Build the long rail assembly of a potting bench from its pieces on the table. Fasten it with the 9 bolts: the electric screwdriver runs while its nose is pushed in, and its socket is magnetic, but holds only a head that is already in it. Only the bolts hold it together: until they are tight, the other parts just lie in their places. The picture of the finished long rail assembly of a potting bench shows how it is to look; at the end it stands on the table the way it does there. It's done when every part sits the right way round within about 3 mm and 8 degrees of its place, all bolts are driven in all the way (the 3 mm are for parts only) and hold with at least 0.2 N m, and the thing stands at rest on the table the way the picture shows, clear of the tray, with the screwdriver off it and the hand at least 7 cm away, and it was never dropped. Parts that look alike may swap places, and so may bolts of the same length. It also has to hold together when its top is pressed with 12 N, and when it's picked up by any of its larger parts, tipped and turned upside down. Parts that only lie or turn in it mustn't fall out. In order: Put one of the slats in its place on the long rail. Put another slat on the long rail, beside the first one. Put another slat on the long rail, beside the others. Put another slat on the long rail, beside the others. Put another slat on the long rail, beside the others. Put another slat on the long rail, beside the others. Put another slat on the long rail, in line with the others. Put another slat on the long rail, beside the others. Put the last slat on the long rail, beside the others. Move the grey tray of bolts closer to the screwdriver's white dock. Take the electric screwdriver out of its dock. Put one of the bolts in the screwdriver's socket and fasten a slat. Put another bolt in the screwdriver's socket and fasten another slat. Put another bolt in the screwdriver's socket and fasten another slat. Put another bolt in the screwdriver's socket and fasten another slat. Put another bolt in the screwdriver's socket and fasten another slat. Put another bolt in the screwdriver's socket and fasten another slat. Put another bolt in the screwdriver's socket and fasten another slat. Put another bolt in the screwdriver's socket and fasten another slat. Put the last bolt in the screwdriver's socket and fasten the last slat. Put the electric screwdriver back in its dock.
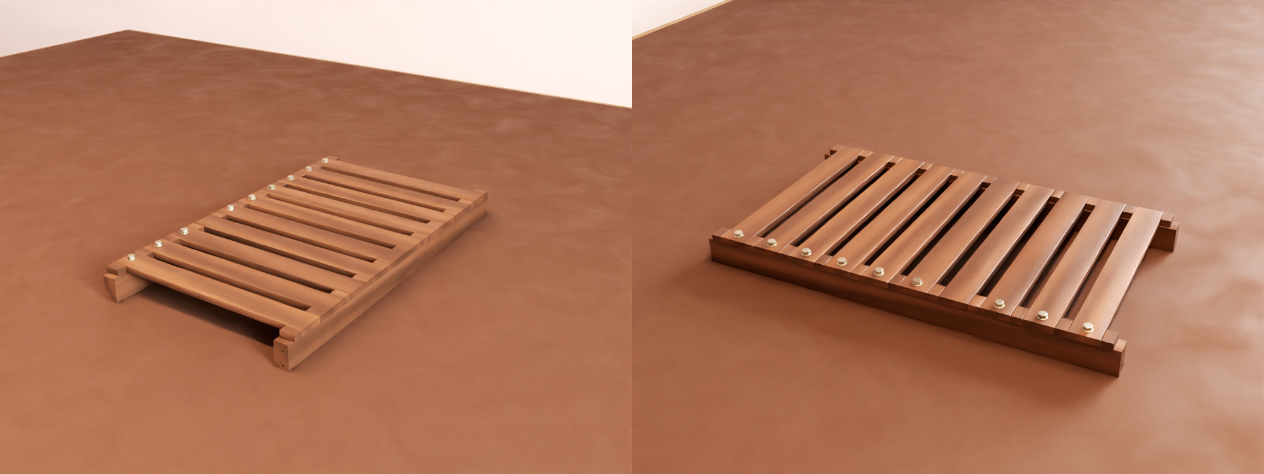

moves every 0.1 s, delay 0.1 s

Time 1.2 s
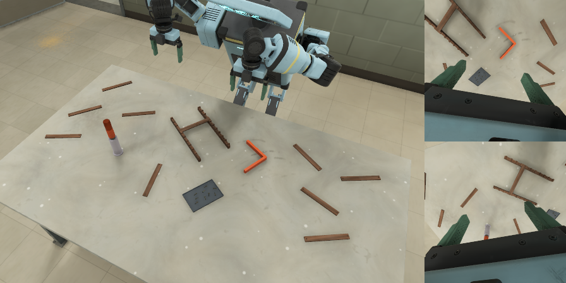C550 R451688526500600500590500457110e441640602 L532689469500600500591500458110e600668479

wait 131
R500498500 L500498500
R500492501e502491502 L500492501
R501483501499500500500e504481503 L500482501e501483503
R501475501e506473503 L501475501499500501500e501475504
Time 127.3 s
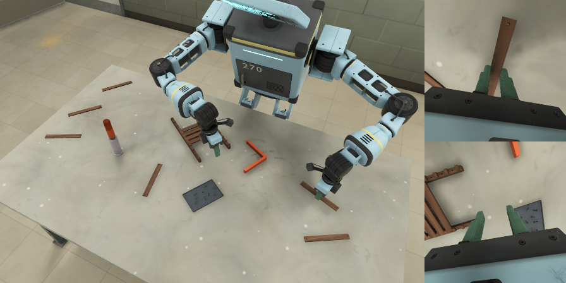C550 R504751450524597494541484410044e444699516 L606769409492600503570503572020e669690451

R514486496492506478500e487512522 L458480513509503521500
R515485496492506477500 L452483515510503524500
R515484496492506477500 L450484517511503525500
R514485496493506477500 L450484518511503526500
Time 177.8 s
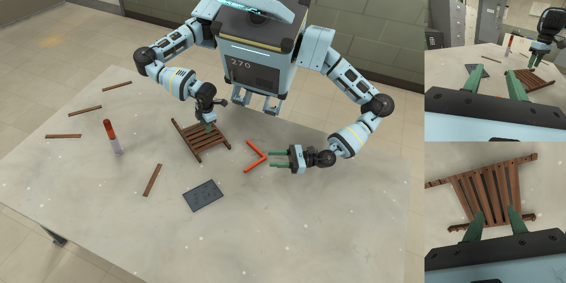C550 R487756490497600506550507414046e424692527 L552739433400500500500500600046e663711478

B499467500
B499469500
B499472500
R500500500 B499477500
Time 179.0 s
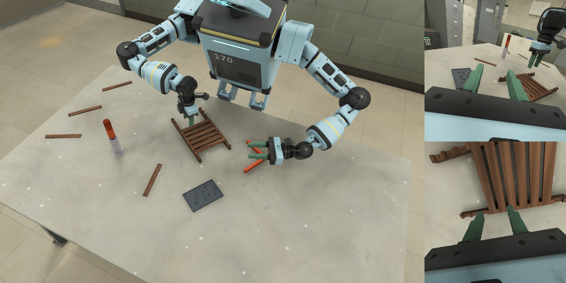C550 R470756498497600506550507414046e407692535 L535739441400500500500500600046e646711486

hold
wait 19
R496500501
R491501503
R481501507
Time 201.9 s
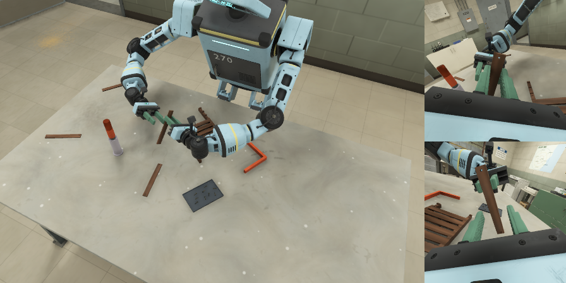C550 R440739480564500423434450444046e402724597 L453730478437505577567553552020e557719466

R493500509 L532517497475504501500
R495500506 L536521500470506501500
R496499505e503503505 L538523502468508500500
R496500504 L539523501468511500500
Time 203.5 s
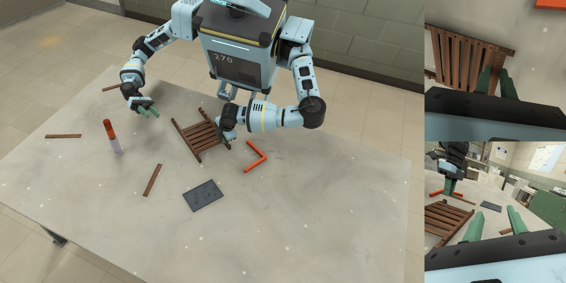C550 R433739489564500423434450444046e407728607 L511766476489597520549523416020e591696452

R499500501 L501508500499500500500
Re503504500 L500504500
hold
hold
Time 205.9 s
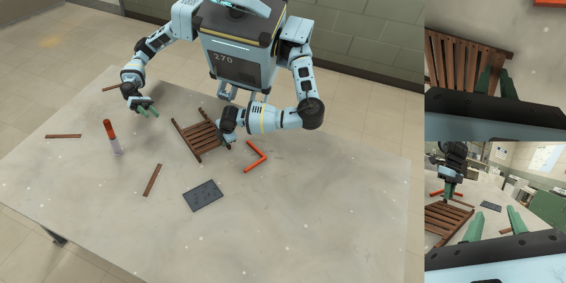C550 R432739489564500423434450444046e408729607 L510770476488597521548524416020e591699453

L499510501503500502500
L500508500
L500506500
L501504500
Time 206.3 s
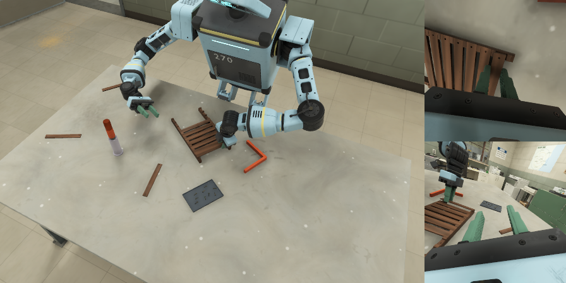C550 R432739489564500423434450444046e408729607 L510774476486596524548527417020e592701453

L501502499
L501501498
L501501499499500499500
L500501499498500498500
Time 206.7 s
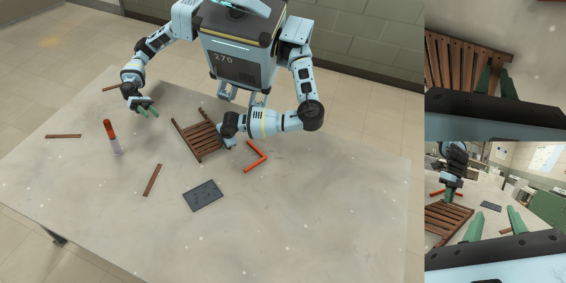C550 R432739489564500423434450444046e408729607 L511774476487596523548527417020e592701453

L500502499497500498500e495496498
hold
L501502500499500499500
hold
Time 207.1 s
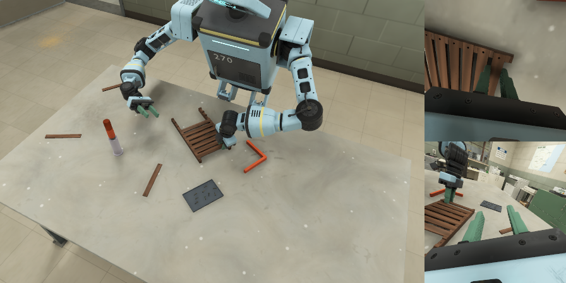C550 R432739489564500423434450444046e408730608 L510775476488597520549524416020e590700453

hold
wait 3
L501501500500500499515
L501501500500500499507
L500500500
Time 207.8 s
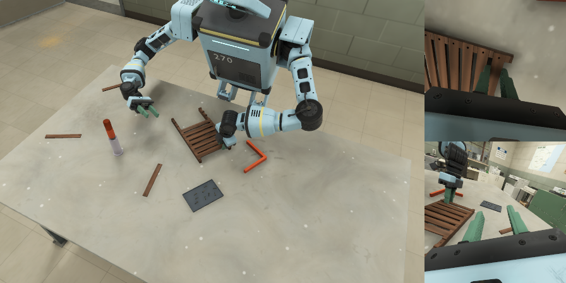C550 R432739489564500423434450444046e408730607 L511775476489597520549523416033e590700453

hold
hold
hold
hold
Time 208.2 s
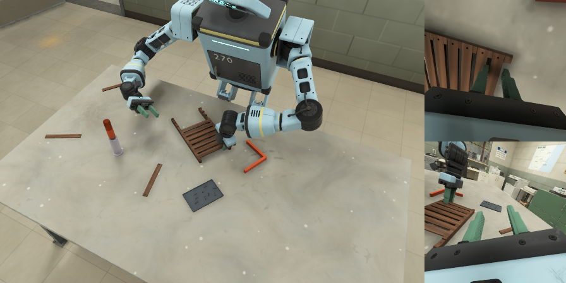C550 R432739489564500423434450444046e408730608 L511775476489597520549523416027e590700453

hold
L499498499500500500519
L499493499499500500500
L499486498498500499500
L497478498496500498500
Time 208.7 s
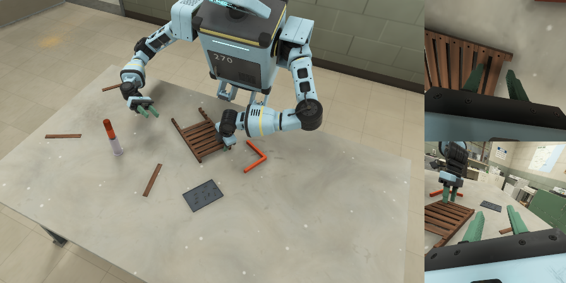C550 R432739489564500423434450444046e408730608 L510772475490598519549522415046e590699452

L495472498494500497500
L494469498493500496500
L493472498493500496500
L495479499495500497500
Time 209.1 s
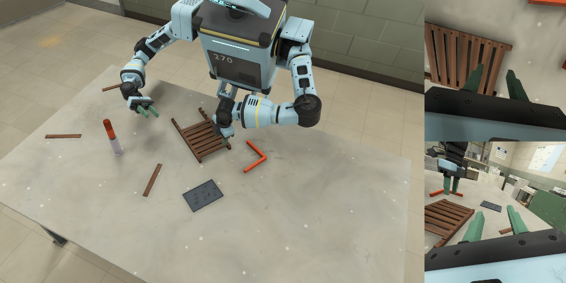C550 R432739489564500423434450444046e408730608 L508759475494599509550511414046e584691451

L498487499497500498500
R500500500 L499494499498500499500
hold
hold
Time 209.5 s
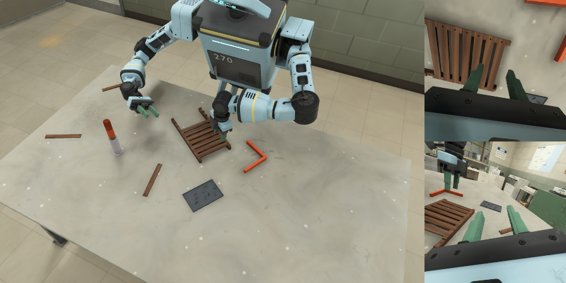C550 R432739489564500423434450444046e408730607 L507756474496600506550507414046e582688451

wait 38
B500499500
B500497500
B500493500
B500489500
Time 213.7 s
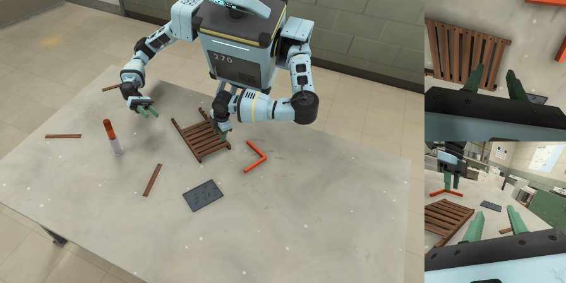C550 R432739490564500423434450444046e407730608 L507756475496600506550507414046e581688451

B500485500
B500482500
B500479500
B500476500
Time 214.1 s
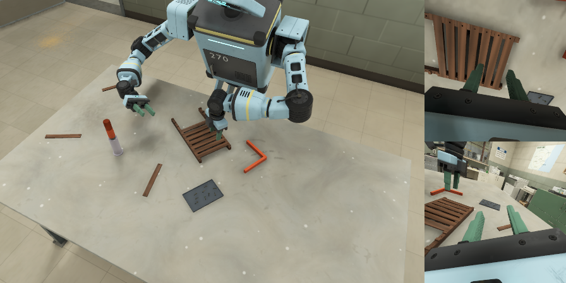C550 R425739493564500423434450444046e400730611 L500756478496600506550507414046e574688454

B500473500
B500470499
B500468499
B500466500
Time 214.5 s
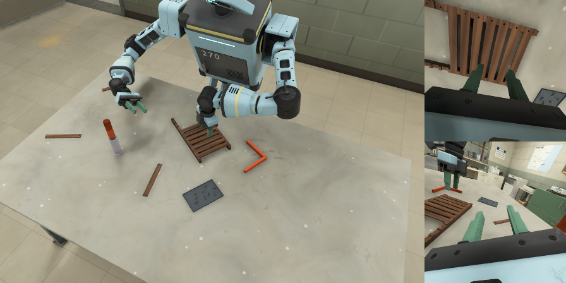C550 R414739498564500423434450445046e388730617 L489756483496600506550507414046e563688460

B499465500
B499464500
B500463500
B500462500
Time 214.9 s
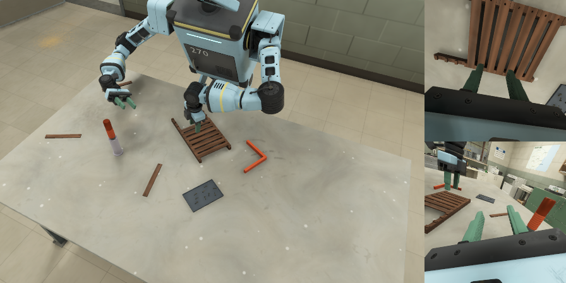C550 R402739504564500423434450445046e378730622 L477756489496600506550507414046e552688465

B500461499
B500461499
B500461500
B500462500
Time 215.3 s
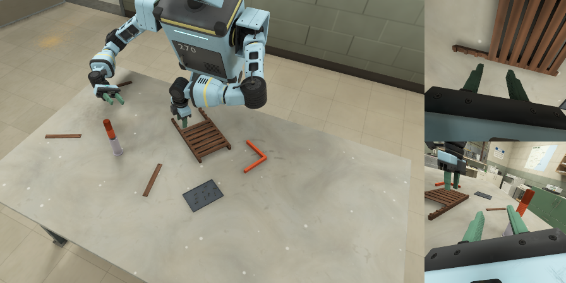C550 R387739511564500423433450445046e363730630 L461756496496600506550507414046e537688472

B500464500
B500465500
B500467500
B500469500
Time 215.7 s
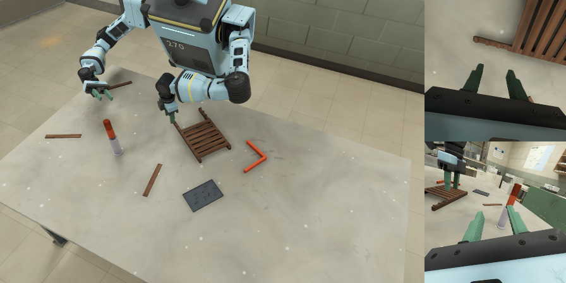C550 R370739519564500423433450445046e345730638 L445756504496600506550507414046e519688480

B499471500
B499473500
B500476499
B500479499
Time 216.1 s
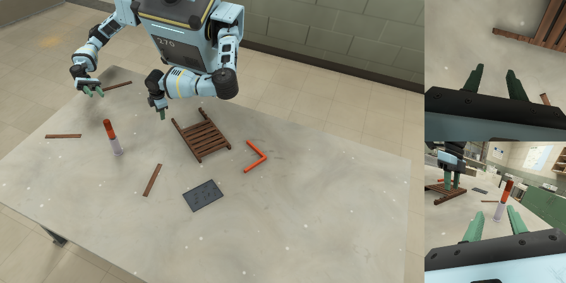C550 R359739525564500423433450445046e334730643 L434756509496600506550507414046e508688486

B500483500
B500486500
B500490500
B500493500
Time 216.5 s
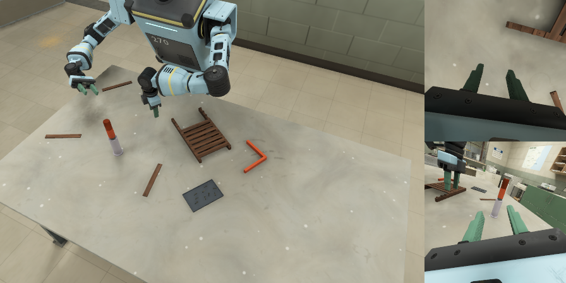C550 R353739528564500423433450445046e329730646 L427756512496600506550507413046e502688488

hold
hold
hold
hold
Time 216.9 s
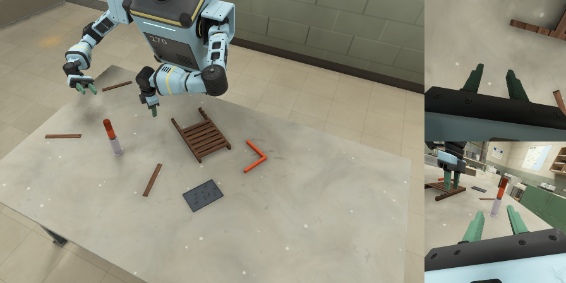C550 R352739528564500423433450445046e328730647 L426756513496600506550507413046e502688489

hold
hold
hold
hold
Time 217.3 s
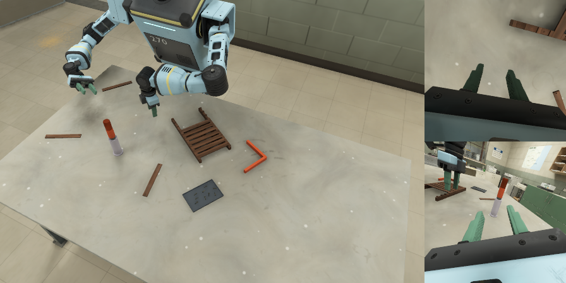C550 R352739528564500423433450445046e328730647 L426756513496600506550507413046e502688489

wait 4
R499501499501500501500
R497503496503500504500
R494506491506499508500
R490509486510499513500
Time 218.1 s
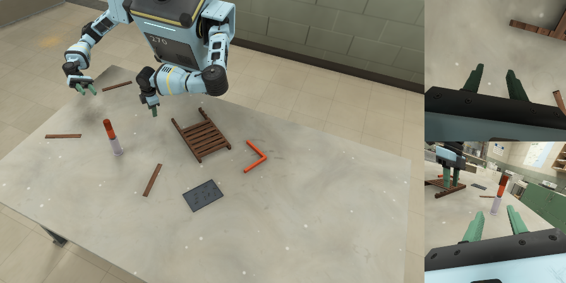C550 R351740526564508424437449442046e325727644 L426756513496600506550507413046e502688489

R486512482514499518500
R482515479516498521500
R480517478518497523500
R478517478519497524500
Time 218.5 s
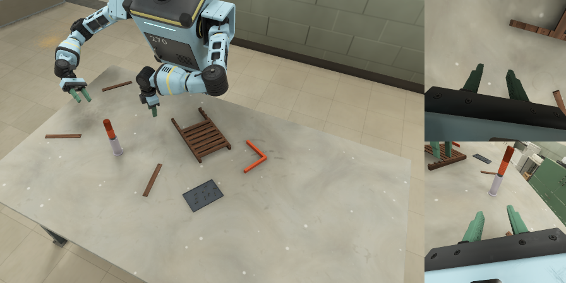C550 R344747518559543432455447428046e316716632 L426756513496600506550507413046e502688489

R477516478519497524500
R477516478520496524500
R477516479520495523500
R477515479520494523500
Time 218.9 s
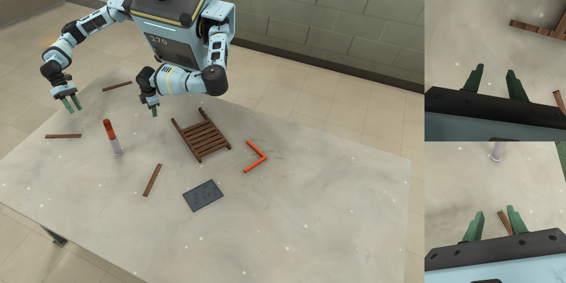C550 R333754508541578453477459412046e315711611 L426756513496600506550507413046e502688489

R477514480521494522500
R478513480521494522500
R479512481520493520500
R482510483518494517500
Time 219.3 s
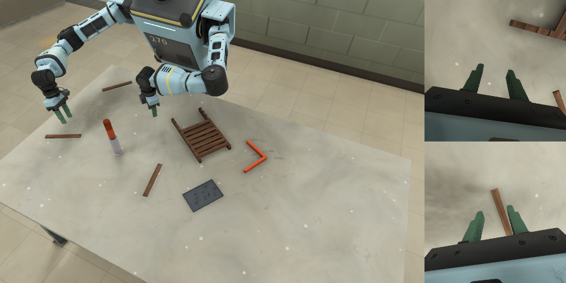C550 R323760499515597483496483402046e323705586 L426756513496600506550507413046e502688489

R486508487515495514500
R491505491510496510500
R495503495506497505500
hold
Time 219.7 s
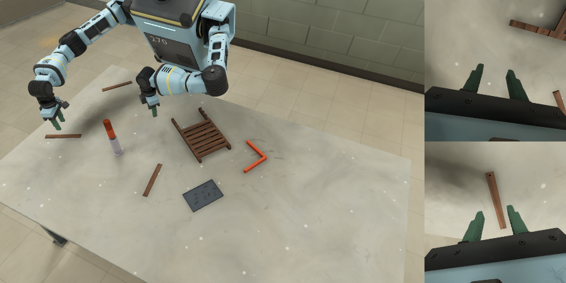C550 R318761495501600500502500400046e332701571 L426756513496600506550507413046e502688489

hold
R500501500500500501500
hold
hold
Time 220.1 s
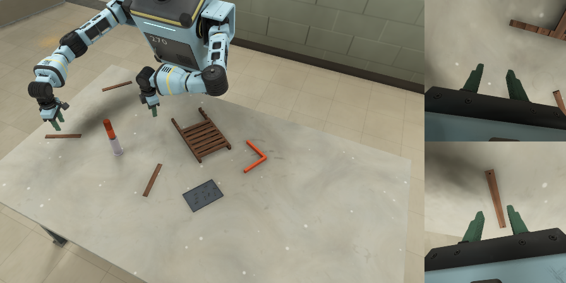C550 R318762495500600500503500400046e332701571 L426756513496600506550507413046e502688489

hold
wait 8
R500500500500500500490
R500502499
R499505499
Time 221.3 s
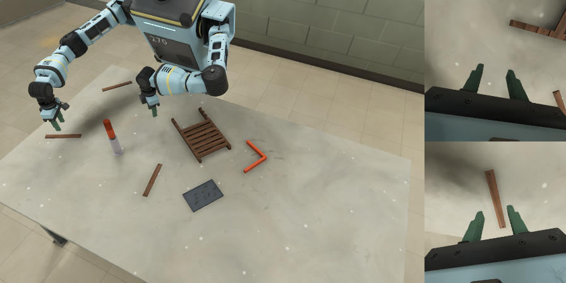C550 R318762495500600500503500400036e333701570 L426756513496600506550507413046e502688489

R498510499
R496514499
R495519499
R494523499
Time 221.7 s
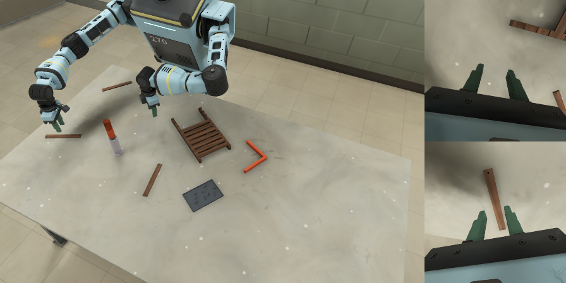C550 R317766495500600500503500400036e334702569 L426756513496600506550507413046e502688489

R495523499
R496520500
R498517500
R499514500
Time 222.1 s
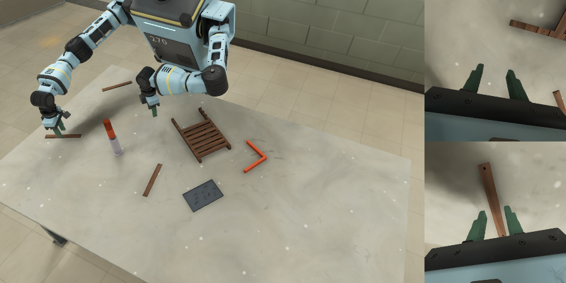C550 R315776494500600500503500400036e340706565 L426756513496600506550507413046e502688489

R500510499
R499506499
R500503499
hold
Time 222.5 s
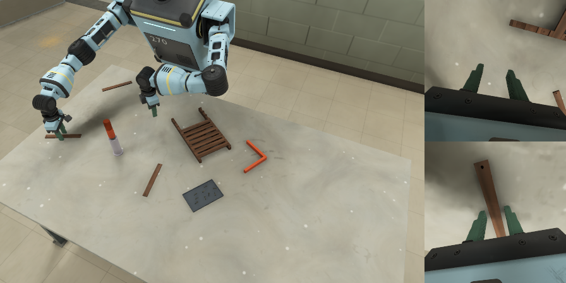C550 R315780494500600500503500400035e343706564 L426756513496600506550507413046e502688489

hold
R500501500500500500464
hold
hold
hold
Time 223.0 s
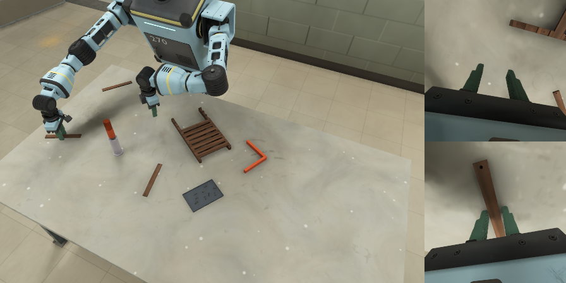C550 R315780494500600500503500400020e343706564 L426756513496600506550507413046e502688489

hold
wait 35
R500499501 L500500500501499500503
R499495501 L499498499503498501500
R500489500 L497496497505495503500
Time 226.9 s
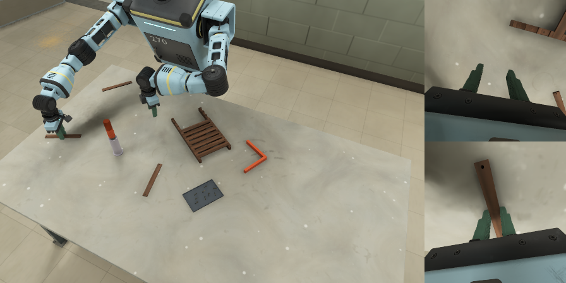C550 R315779494500600500503500400020e342706564 L426755513496600508551509414049e502689489

R504482499499500498500 L496493495509491506495
R510477499497501496500e478494517 L495491495514488507500
R518475500493502494500 L494489493517485508500
R528477501489503490500 L493488492519484509500
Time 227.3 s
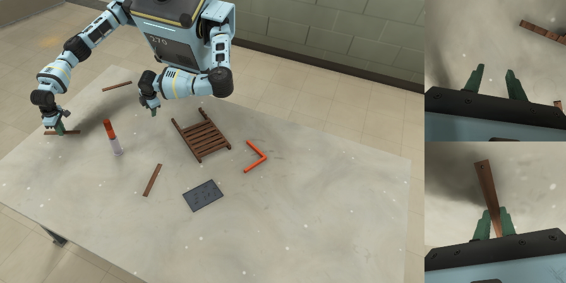C550 R319770494504600495501495400020e333705572 L424752510483595524563530428044e510692489

R539480501485505485500 L492485491521484509500
R548484501482506482500 L492486492522484508500
R552485500481506481500e485518540 L492486491523485506500
R553484499481506480500 L493485490524486505500
